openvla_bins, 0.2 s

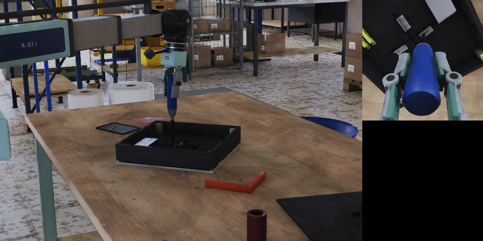R -32 -89 1917, -8 98 16, -60 -17 78, 31. Base. Camera 583, -2 -97 -25

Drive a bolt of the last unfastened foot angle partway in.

128 125 127 128 128 128 57 128 128 128
